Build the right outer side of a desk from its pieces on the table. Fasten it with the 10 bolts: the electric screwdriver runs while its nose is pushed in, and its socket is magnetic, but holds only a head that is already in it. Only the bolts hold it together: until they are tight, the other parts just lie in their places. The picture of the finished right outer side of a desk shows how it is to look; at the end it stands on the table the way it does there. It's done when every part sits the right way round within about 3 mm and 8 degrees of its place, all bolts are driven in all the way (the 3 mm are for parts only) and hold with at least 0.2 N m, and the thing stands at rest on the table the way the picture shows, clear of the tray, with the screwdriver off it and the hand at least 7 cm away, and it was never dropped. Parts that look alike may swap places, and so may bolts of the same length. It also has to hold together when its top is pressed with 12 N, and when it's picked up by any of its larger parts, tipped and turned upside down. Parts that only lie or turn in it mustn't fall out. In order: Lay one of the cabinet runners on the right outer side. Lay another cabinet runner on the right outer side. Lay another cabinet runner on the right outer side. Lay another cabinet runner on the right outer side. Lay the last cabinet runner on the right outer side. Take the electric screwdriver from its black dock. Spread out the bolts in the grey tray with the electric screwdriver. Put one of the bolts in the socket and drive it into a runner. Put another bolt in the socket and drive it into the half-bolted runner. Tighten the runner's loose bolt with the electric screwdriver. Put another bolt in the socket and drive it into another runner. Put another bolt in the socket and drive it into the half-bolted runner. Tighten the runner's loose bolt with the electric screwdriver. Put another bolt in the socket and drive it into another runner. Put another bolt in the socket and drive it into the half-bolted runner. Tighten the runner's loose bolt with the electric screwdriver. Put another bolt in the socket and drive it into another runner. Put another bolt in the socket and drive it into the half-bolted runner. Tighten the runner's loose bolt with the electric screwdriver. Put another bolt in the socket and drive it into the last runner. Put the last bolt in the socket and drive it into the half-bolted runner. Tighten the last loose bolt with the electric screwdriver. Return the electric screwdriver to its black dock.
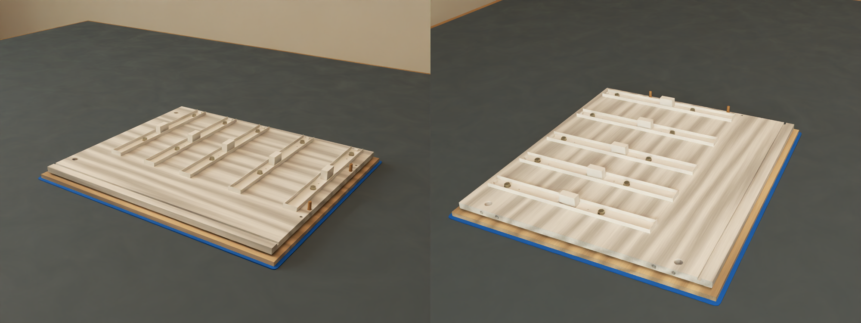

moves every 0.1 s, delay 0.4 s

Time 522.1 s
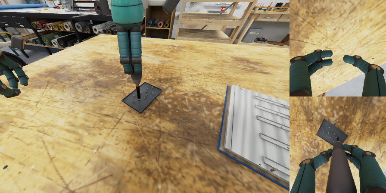C545 R494531307502600509498509400021t500481643i512520646m488519646e559454274 L408549303499600498555499417023t500521630i512481630m488481630e364452257 E515545

R501475500 L510500499
R501484500 L505500500
R500491500
R500496500
hold
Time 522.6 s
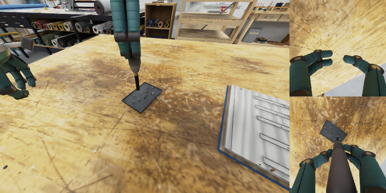C545 R493520307501600509498509400021t500481643i512520646m488519646e560448273 L415549301498600498555499417023t500521630i512481630m488481630e365455260 E515545

hold
hold
hold
hold
hold
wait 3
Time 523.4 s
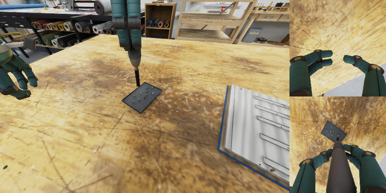C545 R493517307502600509498509400021t500481643i512520646m488519646e560446273 L416549301499600498555499417023t500521630i512481630m488481630e365455261 E515545

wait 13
B500499500
B500496500
B500492500
B500488500
B500484500
B500480500
B500478499
B500475499
B500472500
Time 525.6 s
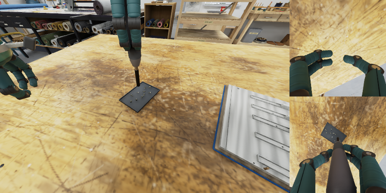C546 R496517304502600509499509400021t500481643i512520646m488519646e562446271 L419549298499600498555499417023t500521630i512481630m488481630e367456258 E515545

B500469500
B500467499
B499466499
B499464500
B500463500
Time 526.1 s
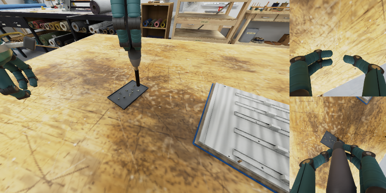C546 R490514308502600509498509400021t500481643i512520646m488519646e555443275 L413546302499600498555499417023t500521630i512481630m488481630e360452263 E515545

B500461499
B500461499
B500461500
B500461500
B500461499
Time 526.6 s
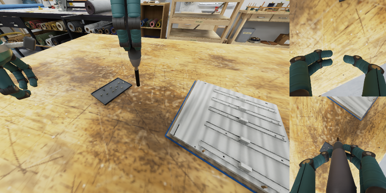C545 R493518310501600509500509400021t500481643i512520646m488519646e559447278 L416549303499600498556499417023t500521630i512481630m488481630e364456263 E515545

B500462499
B500463500
B499465500
B499467499
B500469499
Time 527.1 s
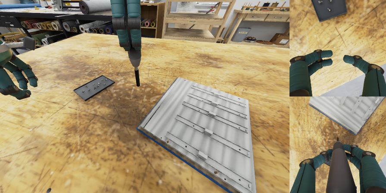C545 R496513309502600509498509400021t500481643i512520646m488519646e561442276 L418545303499600498555499417023t500521630i512481630m488481630e365451264 E515545

B500471500
B500474500
B500477500
B500480500
B500483500
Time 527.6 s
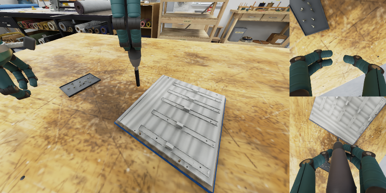C546 R494515308501600509499509400021t500481643i512520646m488519646e559444275 L417547301499600498556499417023t500521630i512481630m488481630e364453262 E515545

B500487499
B500491499
B500494500
hold
hold
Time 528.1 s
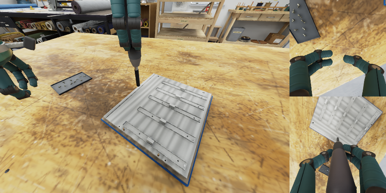C545 R497517307501600509498509400021t500481643i512520646m488519646e563445273 L420548301499600498555499417023t500521630i512481630m488481630e368455262 E515545

hold
hold
hold
hold
hold
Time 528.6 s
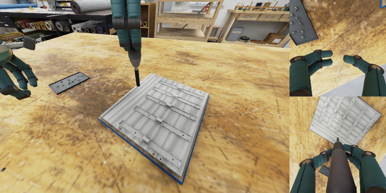C545 R493516309501600509499509400021t500481643i512520646m488519646e560445276 L415547303499600498556499417023t500521630i512481630m488481630e365454262 E515545

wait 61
L500500501500499500500t500498500i500501500m500501500
L499501503500496500500
L498503509500489500500t500498499
L495505518500478500500t500497498i500502499m500502499
L493507527501469500500t500497498i500502499m500502499
Rm500483493 L492508533501462501500t500497499i500502499m500502499
